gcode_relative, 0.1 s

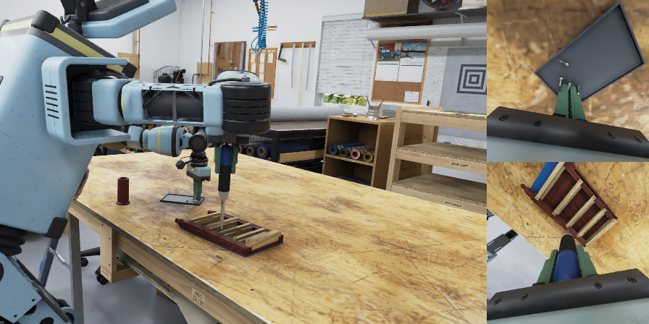R 395 -293 215, -1 0 -100, 87 -49 0, 32. L 580 77 15, 0 0 -100, 18 98 0, 2. Base. Camera -310 -1119 447, 67 72 -19, 74 -67 6

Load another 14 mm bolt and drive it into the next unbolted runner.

T1 G91 G1 X1.0 Y2.0 Z-2.0 A0.0 B0.0 C0.0 S0.1
T2 G91 G1 X0.0 Y0.0 Z0.0 A0.0 B0.0 C0.0 S3.3
